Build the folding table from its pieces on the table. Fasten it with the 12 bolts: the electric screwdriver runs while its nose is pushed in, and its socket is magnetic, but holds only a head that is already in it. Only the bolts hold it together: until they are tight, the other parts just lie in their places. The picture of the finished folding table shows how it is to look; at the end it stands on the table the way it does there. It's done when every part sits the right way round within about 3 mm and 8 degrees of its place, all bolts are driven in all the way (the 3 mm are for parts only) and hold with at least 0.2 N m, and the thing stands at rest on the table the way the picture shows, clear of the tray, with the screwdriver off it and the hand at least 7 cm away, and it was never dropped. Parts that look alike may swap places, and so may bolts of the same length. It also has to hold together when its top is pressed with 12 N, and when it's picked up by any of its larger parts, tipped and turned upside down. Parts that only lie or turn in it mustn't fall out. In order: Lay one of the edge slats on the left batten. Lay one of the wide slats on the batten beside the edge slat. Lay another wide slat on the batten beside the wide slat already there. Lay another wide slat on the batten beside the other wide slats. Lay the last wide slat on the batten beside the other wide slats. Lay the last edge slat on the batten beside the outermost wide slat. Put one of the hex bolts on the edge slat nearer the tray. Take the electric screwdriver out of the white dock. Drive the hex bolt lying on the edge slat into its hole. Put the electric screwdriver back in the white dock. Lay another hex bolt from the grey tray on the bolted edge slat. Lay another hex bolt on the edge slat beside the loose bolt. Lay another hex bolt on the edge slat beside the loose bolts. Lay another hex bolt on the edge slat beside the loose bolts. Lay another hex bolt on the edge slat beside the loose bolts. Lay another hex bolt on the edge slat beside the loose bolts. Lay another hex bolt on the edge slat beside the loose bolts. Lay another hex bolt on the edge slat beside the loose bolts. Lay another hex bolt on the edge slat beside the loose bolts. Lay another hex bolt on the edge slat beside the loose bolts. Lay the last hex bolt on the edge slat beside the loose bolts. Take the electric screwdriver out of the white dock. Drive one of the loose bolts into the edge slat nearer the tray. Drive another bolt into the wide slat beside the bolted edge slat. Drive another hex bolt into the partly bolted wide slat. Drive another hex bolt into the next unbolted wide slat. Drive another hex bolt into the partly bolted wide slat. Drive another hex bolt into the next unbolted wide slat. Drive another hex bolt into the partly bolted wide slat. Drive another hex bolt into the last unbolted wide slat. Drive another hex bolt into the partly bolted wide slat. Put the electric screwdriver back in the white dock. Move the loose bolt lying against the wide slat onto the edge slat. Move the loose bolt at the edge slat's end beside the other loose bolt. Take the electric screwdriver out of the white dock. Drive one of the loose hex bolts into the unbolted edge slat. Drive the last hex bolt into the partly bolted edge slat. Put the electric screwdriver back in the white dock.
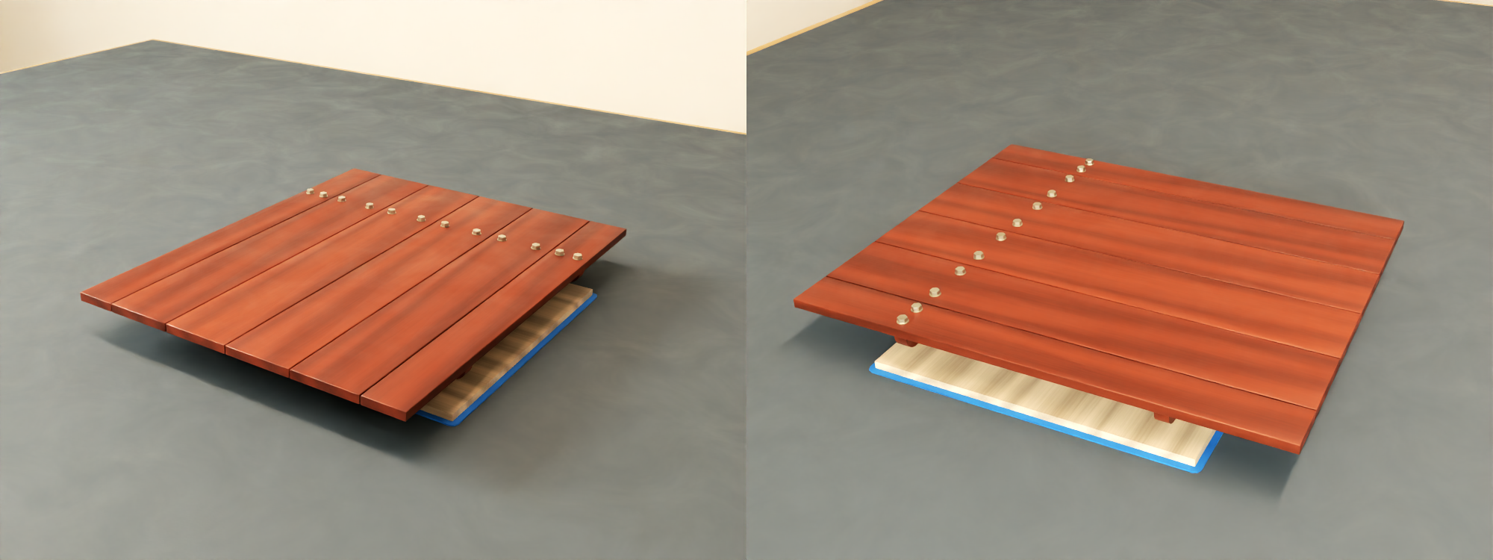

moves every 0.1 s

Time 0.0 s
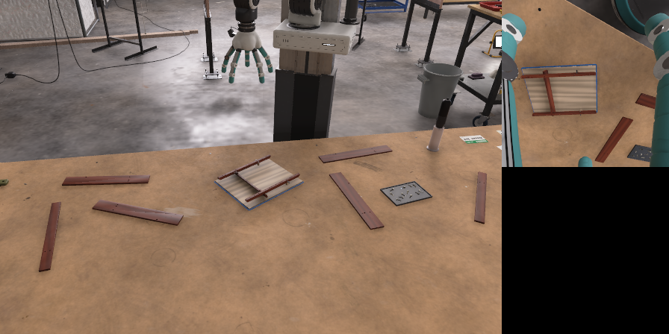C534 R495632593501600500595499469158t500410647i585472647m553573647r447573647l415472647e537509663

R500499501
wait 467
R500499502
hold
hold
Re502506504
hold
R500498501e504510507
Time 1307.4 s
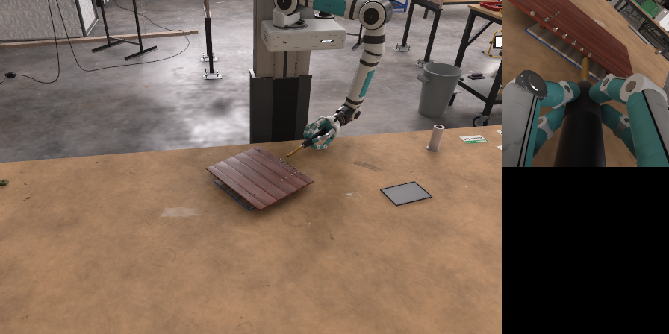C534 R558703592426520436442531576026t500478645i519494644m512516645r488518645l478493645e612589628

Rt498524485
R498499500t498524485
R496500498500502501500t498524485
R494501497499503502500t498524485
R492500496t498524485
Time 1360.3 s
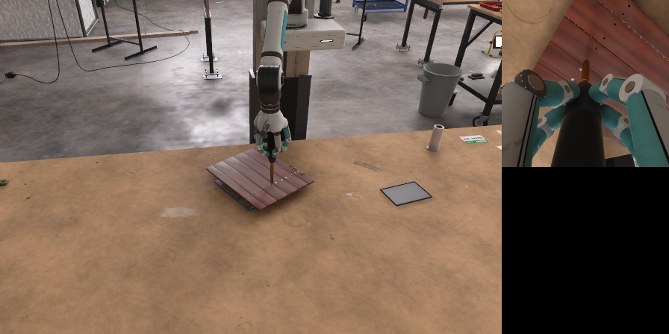C534 R515673523505600502464500593026t500478645i519493645m511516645r487517645l478492644e526545600

Rt497523486
Rt497522486
Rt497522486
Rt497522486
R500500502t497523486
R499498502t497523486
R499497502t497523486
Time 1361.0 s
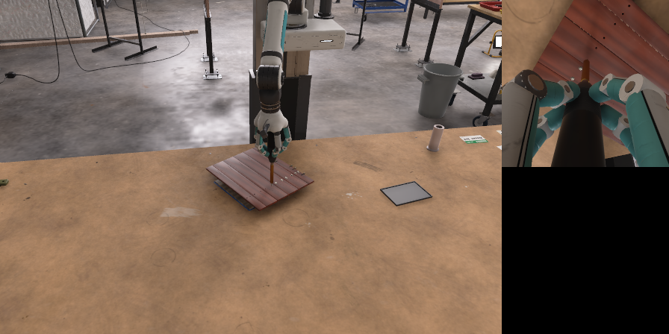C534 R515673524505600502464500593026t500478645i519493645m511516645r487517645l478492644e526545600

Rt497523486
R499498501t497523486
R499499501t497523486
R499500501t497523486
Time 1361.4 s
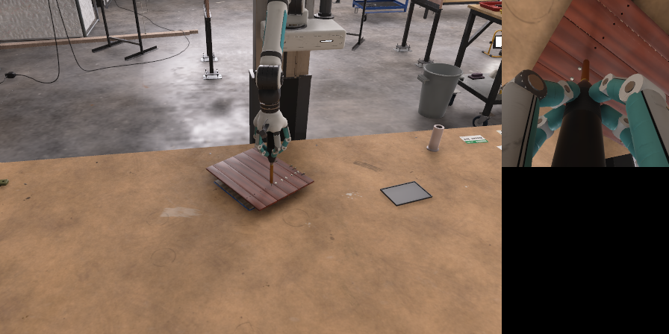C534 R515673524505600502464500593026t500478645i519493645m511516645r487517645l478492644e525545600

R500501501t497523486
Rt497523486
Rt497523486
Rt497523486
Rt497523486
Rt497523486
Rt497523486
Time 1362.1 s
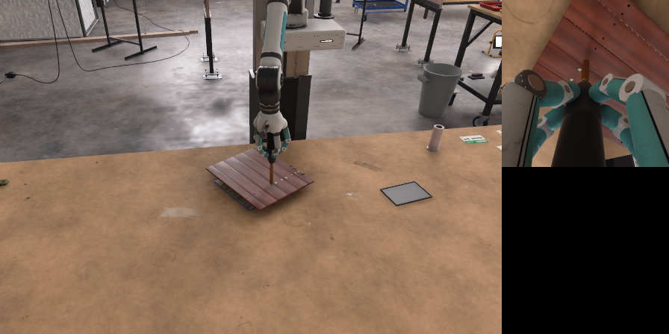C534 R515674524505600502464500593026t500478645i519493645m511516645r487517645l478492644e525545600

Rt497523486
Rt497523486
R500501501t497523486
R499505502t497523486
R499506502t497523486
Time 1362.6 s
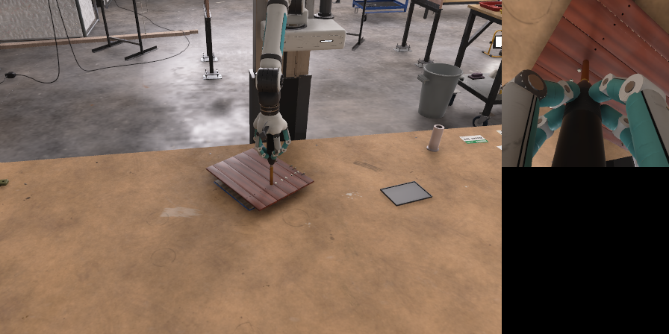C534 R515675524505600501464500593026t500478645i519493645m511516645r487517645l478492644e525546600

R500505502t497523486
R500505502t497523486
R500505502t497523486
Rt497523486i480502488
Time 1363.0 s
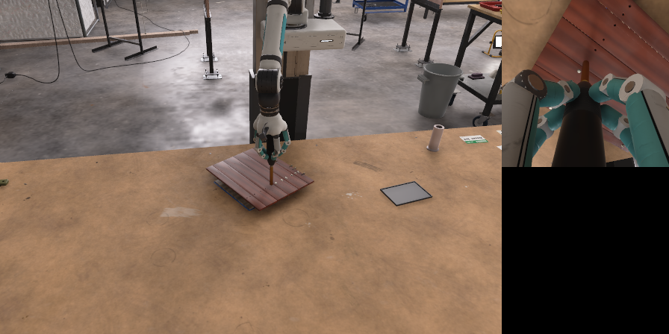C534 R515676524505600501464501593026t500478645i519493645m511516645r487517645l478492644e525547599

R500505503t497523486
Rt497523486
R500506503t497523486m486484488r513475483
Rt497523486
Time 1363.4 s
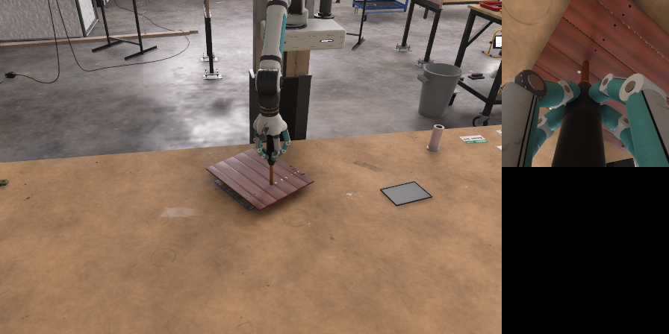C534 R515676524505600501464501593026t500478645i519493644m511516645r487517645l478492644e525547599

Rt497523486
R500507502t497523486
R500507503t497523486
Rt497523486
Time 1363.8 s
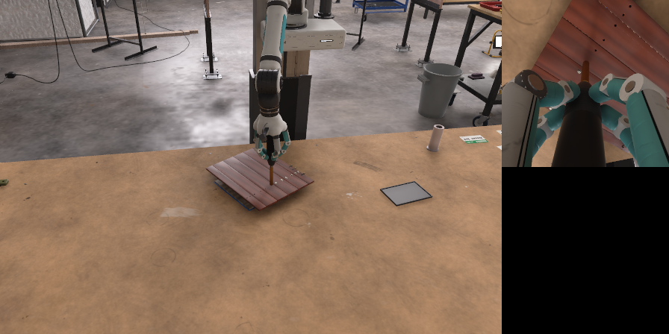C534 R515676524505600501464501593026t500478645i519493644m511516645r487517645l478492644e525547599

R500508504t497523486
Rt497523486
R500509504t500521487i473509480m483476480r518476480l529510481
hold
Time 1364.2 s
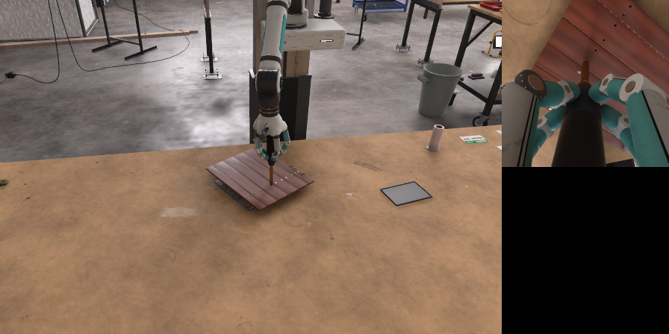C534 R515676524505600501464501593026t500478645i519493644m512515644r488518644l477493644e525547599

R500510504
Ri474509481
R500511504
hold
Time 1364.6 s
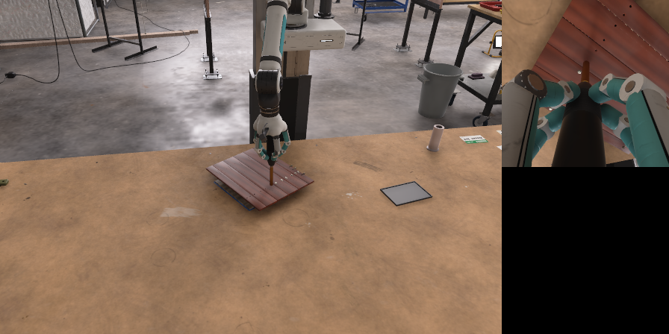C534 R515677524505600501464501593026t500478645i519493644m512515644r488518644l477494644e525547599

R500512504
hold
R500513504
hold
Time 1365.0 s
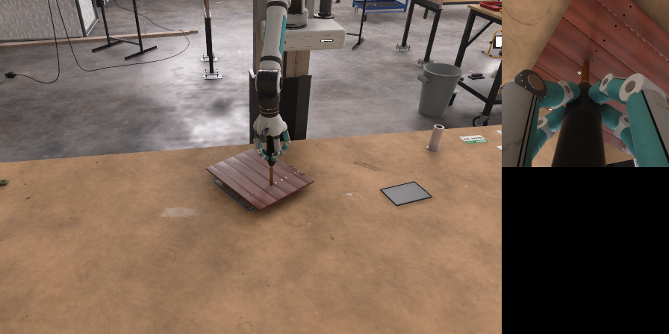C534 R515677524505600501464501593026t500478644i519493644m512515644r488518644l477494644e525548599

R500514504
hold
R501515505t500521488
hold
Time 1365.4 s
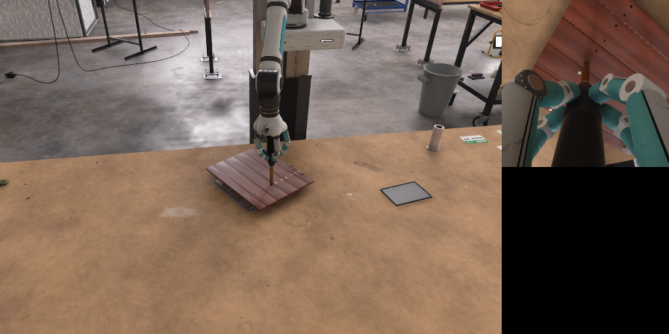C534 R515677524505600500464501593026t500478645i519493644m512515644r488518644l477494644e525548599

hold
R500515504
hold
hold
